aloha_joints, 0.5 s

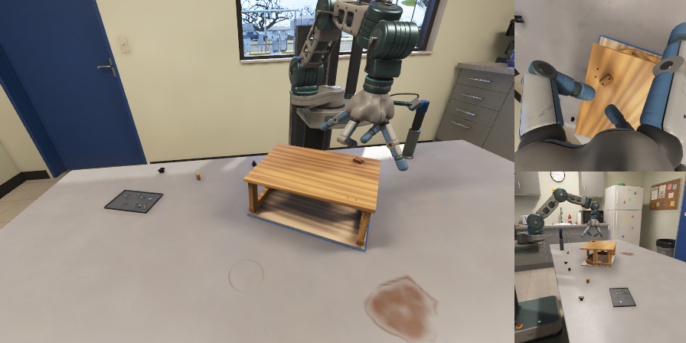R joints 59 -66 38 73 9 75 59, 585 -113 169, -11 -6 -99, 48 -88 0, 28, tips 0 -23 128, 124 0 138, 0 24 128, -124 0 138. Torso joints 564. Base. Camera 1139 -432 448, -86 7 -51, 10 99 -4
[1.026, -1.145, 0.666, 1.278, 0.163, 1.310, 1.033, 0.18, 0.000, -0.023, 0.128, 0.124, 0.000, 0.138, 0.000, 0.024, 0.128, -0.124, 0.000, 0.138, 0.564, 0.000, 0.000, 0.000]

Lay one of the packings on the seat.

[0.983, -1.120, 0.702, 1.271, 0.251, 1.322, 0.964, 0.17, 0.000, -0.023, 0.128, 0.124, 0.000, 0.138, 0.000, 0.024, 0.128, -0.124, 0.000, 0.138, 0.564, 0.000, 0.000, 0.000]
